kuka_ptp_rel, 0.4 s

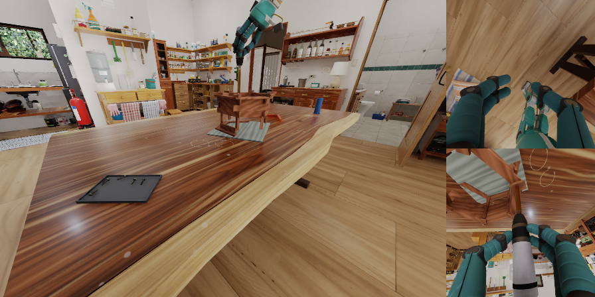R joints 95 102 -67 72 -66 65 74, 583 -556 332, 59 14 -80, -17 98 4, 20, tips 0 -19 145, 12 18 146, -12 19 146. L joints 55 104 -21 89 104 -104 134, 419 524 291, 0 0 -100, 55 -83 0, 33, tips 0 26 146, 12 -24 147, -12 -24 146. Torso joints 431. Base. Head -44 25. Camera 169 -64 240, 65 -63 -42, -70 -72 0

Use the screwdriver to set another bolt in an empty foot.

R: PTP_REL {A1 0.06, A2 0.03, A3 0.04, A4 0.02, A5 -0.04, A6 0.09, A7 0.04}
R: GRIP(5.7)
